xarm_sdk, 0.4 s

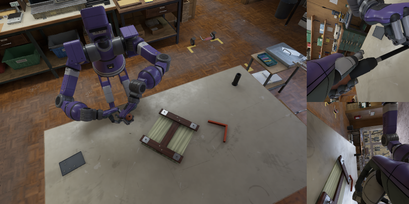R 548 -33 181, 57 52 -64, -53 82 21, 0, tips 18 40 106, 19 51 107, 7 44 64, -10 43 57. L 665 -4 277, 59 6 -80, -12 99 -2, 0, tips 66 -95 79, 21 -30 73, 5 -26 65, -11 -25 60. Base. Camera 1178 -22 1119, -59 18 -79, 35 93 -5
right.set_servo_cartesian([547.5, -33.1, 180.8, 161.9, 48.1, -160.9])
right.set_gripper_position(0)
right.move_thumb(18.3, 40.4, 105.8)
right.move_index(19.5, 50.7, 106.7)
right.move_middle(6.8, 44.3, 64.3)
right.move_ring(-9.8, 42.8, 56.7)
left.set_servo_cartesian([665.3, -4.1, 276.9, -178.6, 36.5, -172.4])
left.set_gripper_position(0)
left.move_thumb(65.5, -95.4, 78.9)
left.move_index(21.4, -29.6, 72.8)
left.move_middle(5.3, -25.7, 65.3)
left.move_ring(-10.8, -24.9, 59.9)
base.move(0.0, 0.0, 0.0)

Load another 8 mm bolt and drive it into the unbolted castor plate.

right.set_servo_cartesian([548.9, -33.1, 180.0, 152.9, 48.2, -159.4])
right.move_thumb(17.7, 43.1, 104.6)
right.move_index(19.6, 48.1, 105.6)
right.move_middle(6.7, 43.8, 64.3)
right.move_ring(-9.8, 42.1, 56.9)
left.set_servo_cartesian([667.3, -11.6, 278.1, -171.3, 37.6, -176.0])
left.move_thumb(64.3, -96.3, 79.8)
left.move_index(21.4, -29.6, 68.6)
left.move_middle(5.7, -28.9, 60.6)
left.move_ring(-10.8, -28.0, 55.3)
base.move(-0.3, 0.2, 0.0)
